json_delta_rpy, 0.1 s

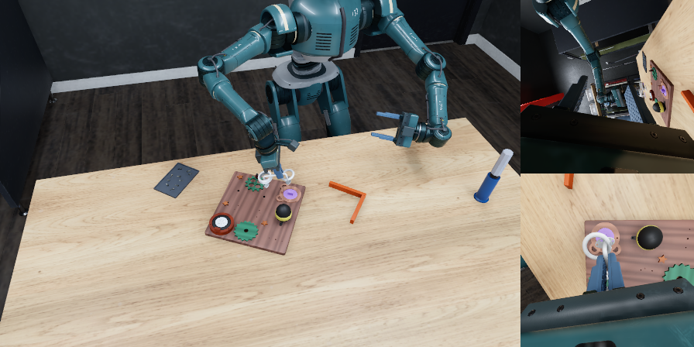R 492 -407 131, 7 30 -95, 89 -45 -8, 5. L 467 -29 190, -57 -81 9, 36 -35 -86, 61. Base. Camera 1289 -814 1044, -64 27 -72, 40 92 -1

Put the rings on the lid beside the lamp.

{"right": {"position": {"x": 6.0, "y": -21.2, "z": -8.4}, "rotation": {"roll": -3.8, "pitch": 1.5, "yaw": -2.4}, "grip": 0.00}}
